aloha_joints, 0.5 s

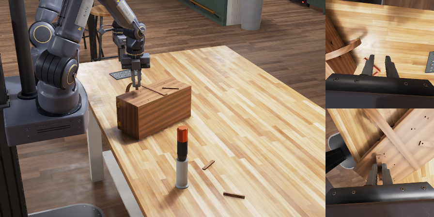R joints -49 43 -25 111 0 38 -46, 386 -16 957, 1 2 -100, 97 -25 1, 10. L joints -3 23 -4 117 -28 43 20, 393 232 972, 1 0 -100, 0 100 0, 26. Torso joints 581. Base. Camera -86 -1660 1673, 30 85 -44, 94 -34 -1
[-0.044, 0.401, -0.073, 2.048, -0.484, 0.745, 0.346, 0.23, -0.859, 0.754, -0.432, 1.930, 0.001, 0.660, -0.808, 0.09, 0.581, 0.000, 0.000, 0.000]

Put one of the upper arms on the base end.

[-0.045, 0.401, -0.073, 2.049, -0.485, 0.744, 0.348, 0.23, -0.853, 0.741, -0.434, 1.968, -0.003, 0.634, -0.813, 0.00, 0.581, 0.000, 0.000, 0.000]
